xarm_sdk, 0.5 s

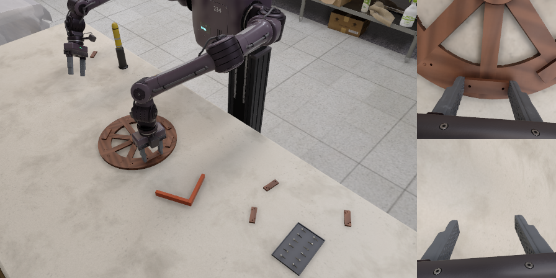R 541 -438 877, 45 45 -77, 69 37 62, 74. L 566 115 790, 0 0 -100, -99 16 0, 58. Base. Camera 1026 896 1739, -49 -51 -70, -71 70 -1
right.set_servo_cartesian([541.4, -438.0, 876.8, 141.3, -8.4, 124.7])
right.set_gripper_position(574)
left.set_servo_cartesian([566.3, 114.7, 790.0, -180.0, -0.1, -99.4])
left.set_gripper_position(444)
base.move(0.0, 0.0, 0.0)

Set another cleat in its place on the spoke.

right.set_servo_cartesian([485.1, -556.0, 852.8, 155.7, 6.7, 123.9])
left.set_servo_cartesian([565.9, 115.1, 790.3, -179.9, -0.2, -99.3])
left.set_gripper_position(368)
